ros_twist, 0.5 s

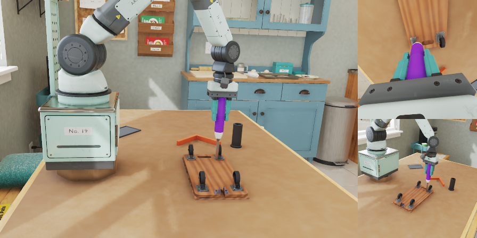R 446 25 175, -1 -1 -100, -100 3 1, 32. Camera 144 -1026 453, 14 95 -26, 99 -14 4

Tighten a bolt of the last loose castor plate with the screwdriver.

twist: {linear: {x: -0.002, y: 0.000, z: -0.001}, angular: {x: 0.00, y: 0.00, z: 0.00}}
gripper: {position: 0.000}
